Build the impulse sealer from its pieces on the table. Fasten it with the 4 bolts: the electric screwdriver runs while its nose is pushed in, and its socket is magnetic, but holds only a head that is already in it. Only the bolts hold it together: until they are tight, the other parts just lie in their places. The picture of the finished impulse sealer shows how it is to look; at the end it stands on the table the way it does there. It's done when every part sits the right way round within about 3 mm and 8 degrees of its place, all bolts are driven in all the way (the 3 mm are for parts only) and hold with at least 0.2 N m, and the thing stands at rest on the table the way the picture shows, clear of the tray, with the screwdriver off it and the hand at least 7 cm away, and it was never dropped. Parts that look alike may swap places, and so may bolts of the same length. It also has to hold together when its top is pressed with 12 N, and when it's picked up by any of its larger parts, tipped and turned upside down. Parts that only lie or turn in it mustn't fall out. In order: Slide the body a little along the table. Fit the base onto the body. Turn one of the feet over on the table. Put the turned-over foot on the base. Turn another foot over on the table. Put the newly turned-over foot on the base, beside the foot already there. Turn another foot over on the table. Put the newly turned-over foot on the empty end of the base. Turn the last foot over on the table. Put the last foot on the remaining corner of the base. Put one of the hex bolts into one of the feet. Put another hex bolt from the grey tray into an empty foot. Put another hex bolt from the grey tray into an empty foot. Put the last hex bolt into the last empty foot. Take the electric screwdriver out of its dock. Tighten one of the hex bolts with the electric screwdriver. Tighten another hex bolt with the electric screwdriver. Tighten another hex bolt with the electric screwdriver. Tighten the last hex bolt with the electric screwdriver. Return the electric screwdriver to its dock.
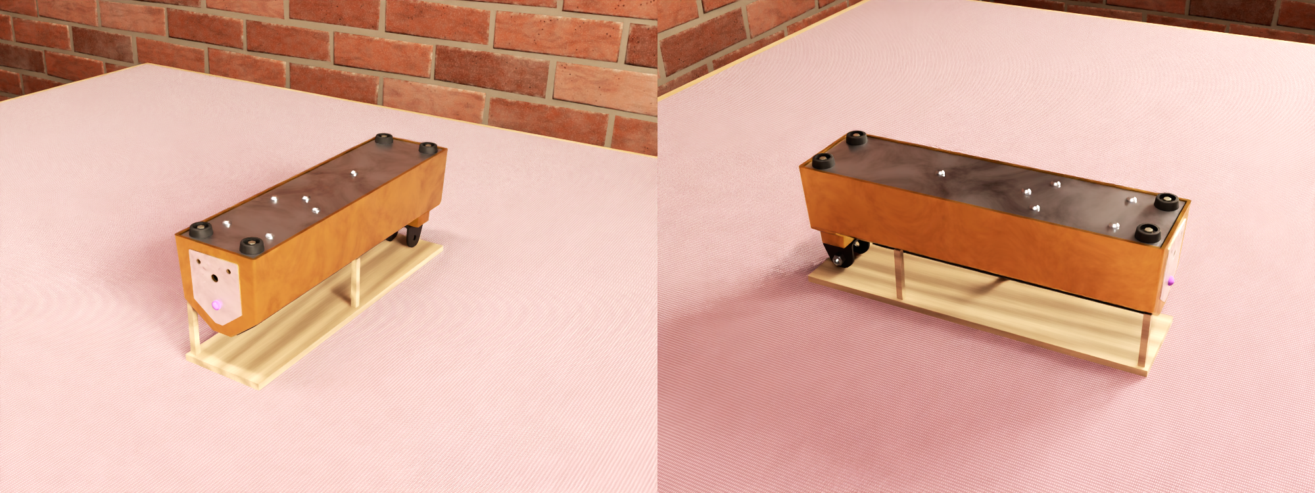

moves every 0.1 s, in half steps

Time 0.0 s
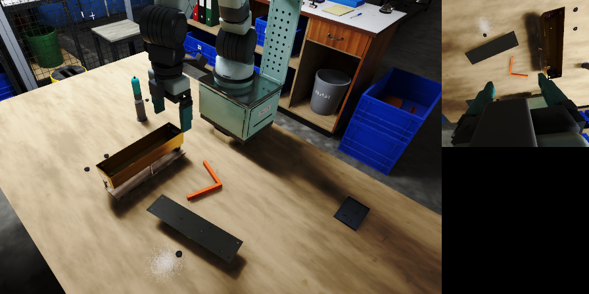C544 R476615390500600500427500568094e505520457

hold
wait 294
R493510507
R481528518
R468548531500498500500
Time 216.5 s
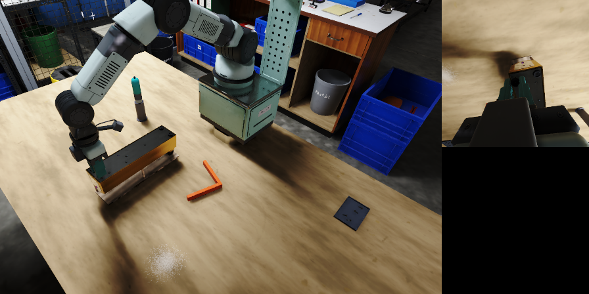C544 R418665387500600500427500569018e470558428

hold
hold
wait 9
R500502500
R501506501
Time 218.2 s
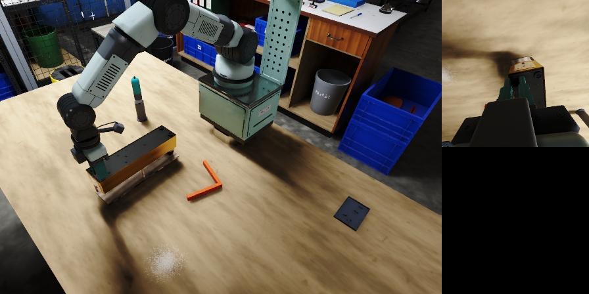C544 R419667387500600500427500568018e469559428

R501512501
R501510501
R500508500
R500508500
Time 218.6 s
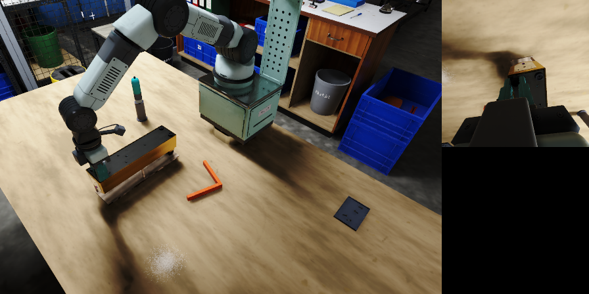C544 R419669387500600500427500568018e469560427

R500508500
R501506501
R501506501
hold
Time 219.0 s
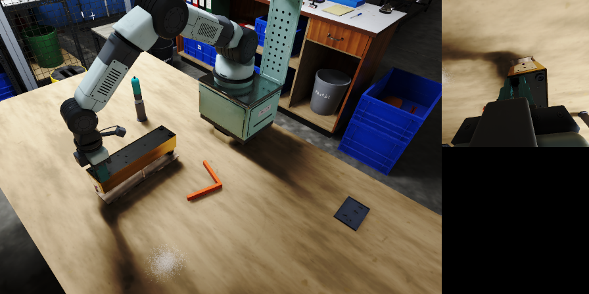C544 R419671387500600500427500568018e469561427

R500502500
R497502500
R500504500
R500500500
hold
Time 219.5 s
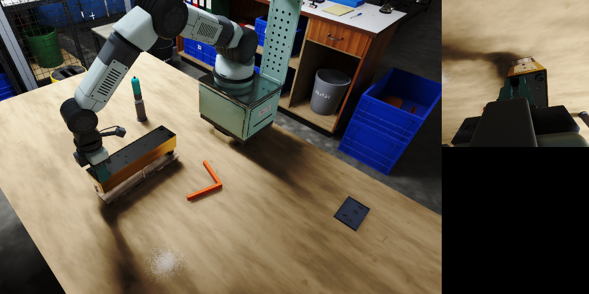C544 R419671387500600500427500568018e469561427

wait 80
R500500500500500500514
R500500500500500500509
hold
hold
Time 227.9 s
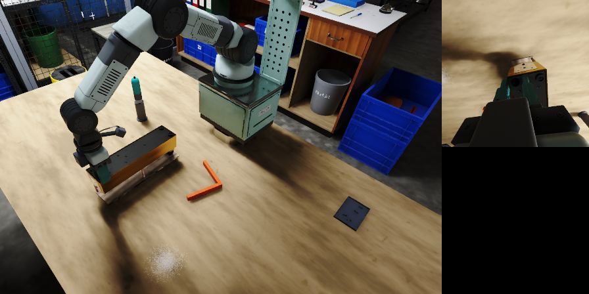C544 R419671387500600500427500568027e469561427

hold
R500496500
R506490500
R516486498500502500500
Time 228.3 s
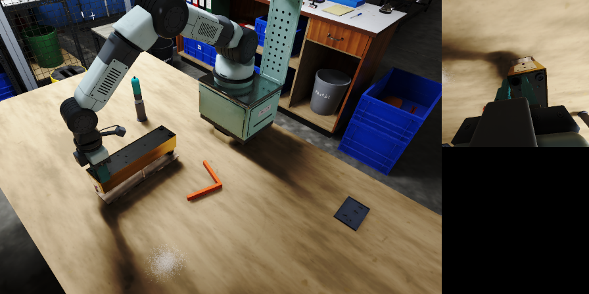C544 R419670387500600500427500568027e469560427

R531482496500506500500
R558482497501510499500
R581482496500510497500
R602484494501512496500
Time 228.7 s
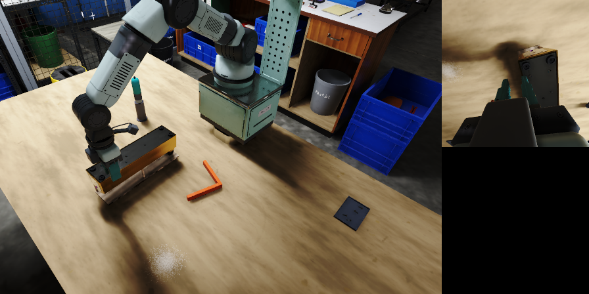C544 R431666386501600500431501572027e476554427

R606488493501516496500
R613492491501516496500
R612496492501516496500
R609500492501516496500
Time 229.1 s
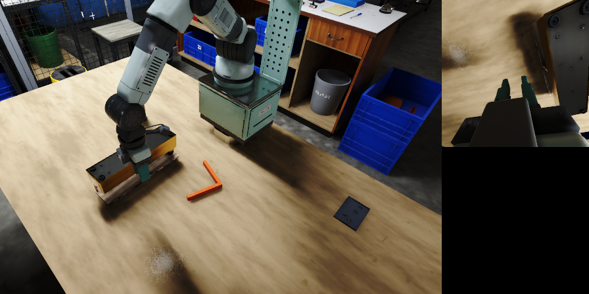C544 R454664385503600501440502580027e489546426

R609502492501516496500
R605506494501516496500
R606506493501516496500
R606508495501514496500
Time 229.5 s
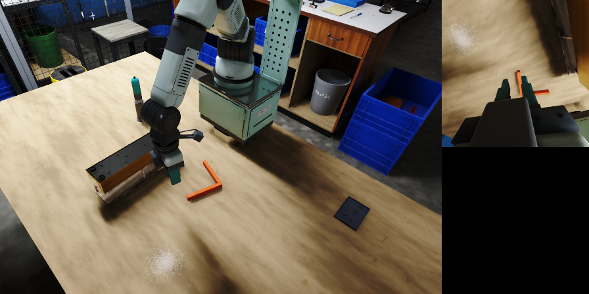C544 R477665384506600501450502586027e501543425

R610508494501516496500
R610510494501516496500
R609510492501516496500
R609510490501516496500
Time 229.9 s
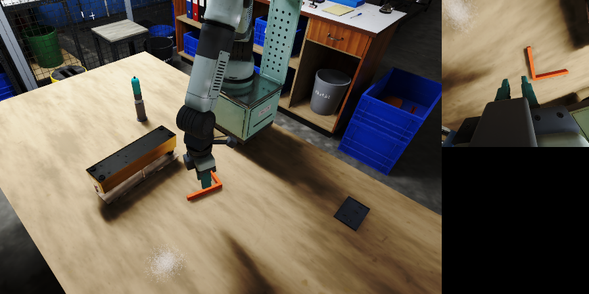C544 R497667383509600501459503591027e513541424

R610508488501516496500
R610512491501516496500
R609514490501516496500
R606516487500514497500
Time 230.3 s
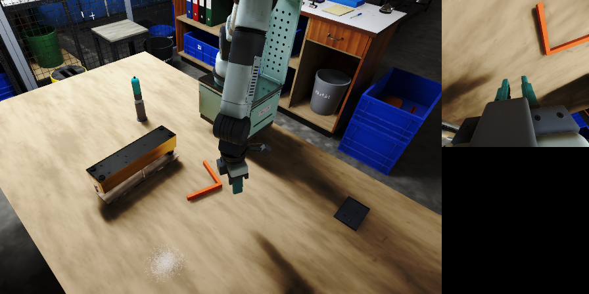C544 R521670380511599501470503595027e526543422

R606514487500514497500
R609516490501516496500
R607514488501516496500
R604514488501516496500
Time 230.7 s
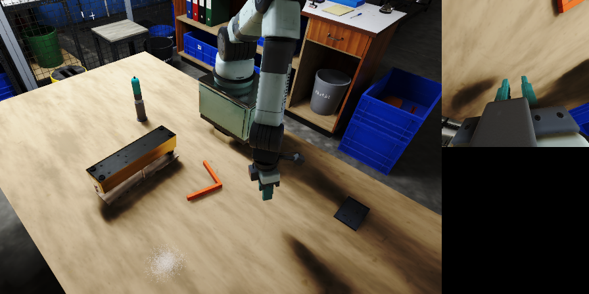C544 R546673378514599500483503598027e539546422

R607514488501516496500
R604516491500516497500
R605518494500516497500
R607520494501516496500e568532509
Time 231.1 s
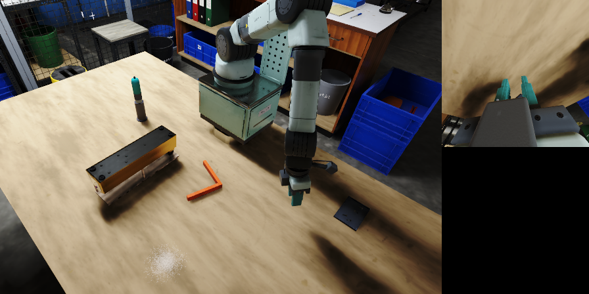C544 R566676376516599499493502600027e553551423

R609520492500516494500
R609524492500516494500
R606526493500516497500
R602526494500514497500
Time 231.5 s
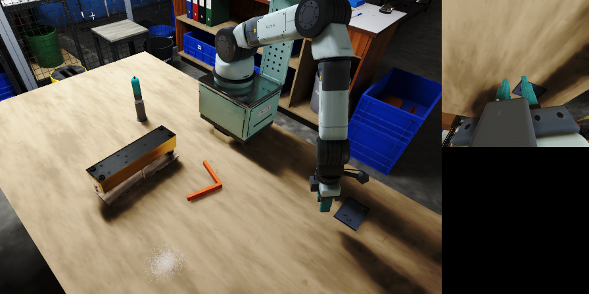C544 R592682374518598497507501600027e567560425

R599530494501514496500
R593536492500516494500
R587538492498516496500
R573538495500512497500
